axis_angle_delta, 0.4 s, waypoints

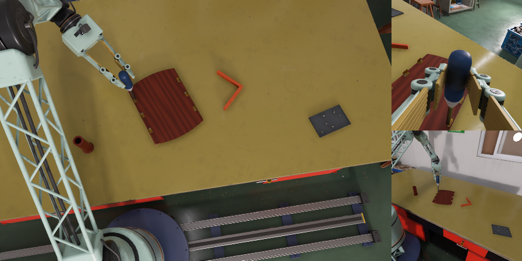R 665 -110 200, -67 -58 -47, -66 75 1, 36. Base. Camera 107 -308 1235, 30 -3 -95, -14 -99 -1

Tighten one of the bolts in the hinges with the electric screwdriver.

position: 0.0 0.0 0.1; rotation: -0.89 0.42 -0.16 0.1; gripper: 2.6
base: 0.0 0.0 0.0
